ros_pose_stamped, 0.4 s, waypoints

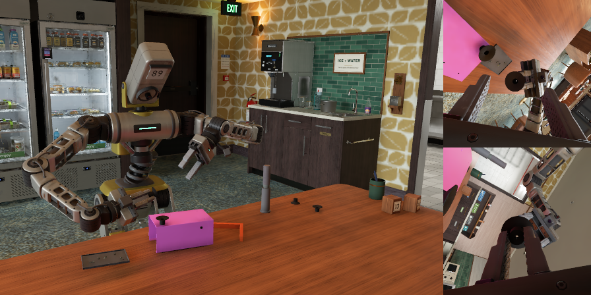R 433 -130 973, -15 97 17, -67 -23 71, 18. L 451 4 1049, 14 -72 -68, 43 -58 70, 67. Base. Camera 1692 -629 1411, -83 52 -20, 53 85 2
right_pose: {position: {x: 0.4332, y: -0.1296, z: 0.9725}, orientation: {x: -0.288, y: 0.578, z: 0.728, w: 0.229}}
right_gripper: {position: 0.0180}
left_pose: {position: {x: 0.4511, y: 0.0038, z: 1.0490}, orientation: {x: 0.887, y: 0.232, z: -0.024, w: 0.398}}
left_gripper: {position: 0.0667}
base: {forward: 0.0000, left: 0.0000, turn_left: 0.000}

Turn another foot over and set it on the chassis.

right_pose: {position: {x: 0.4467, y: -0.0745, z: 0.9930}, orientation: {x: -0.246, y: 0.479, z: 0.800, w: 0.266}}
right_gripper: {position: 0.0102}
left_pose: {position: {x: 0.4509, y: 0.0041, z: 1.0488}, orientation: {x: 0.887, y: 0.232, z: -0.024, w: 0.398}}
